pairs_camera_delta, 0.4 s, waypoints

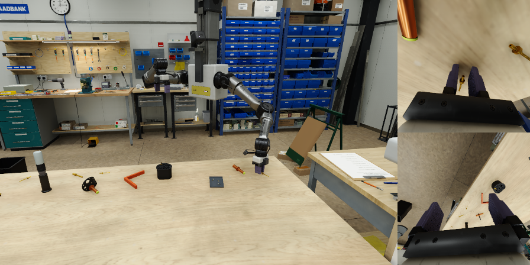R -247 -285 1560, 1 95 31, 73 21 -65, 94. L 373 234 1417, 1 95 32, 74 -22 64, 23. Base. Camera 689, -1 -95 -32

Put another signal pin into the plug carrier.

L: position x=+1 y=+5 z=+1 rotation rx=+0.0 ry=+0.5 rz=+0.2 | base forward=+0 left=+0 turn_left=+0.0
